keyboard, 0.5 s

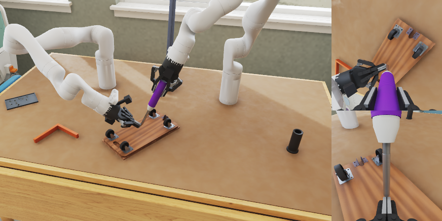R -127 805 1048, 76 64 9, 12 0 -99, 0. L -21 644 1064, -43 90 -5, 88 41 -23, 36. Camera 868, 0 57 82, 100 0 0

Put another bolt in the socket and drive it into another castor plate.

R> f1 z19 L> d1 r1 s1 x10
